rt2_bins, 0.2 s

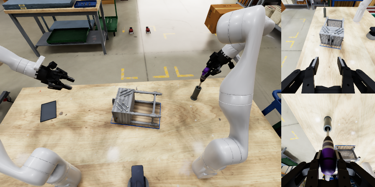R 517 -438 255, 7 39 -92, -98 18 0, 33. L 471 347 264, 0 -79 -62, -100 0 0, 50. Camera -84 -5 821, 63 -4 -77, -7 -100 0

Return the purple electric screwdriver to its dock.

0 128 128 110 128 128 128 190 128 128 128 128 128 128 106
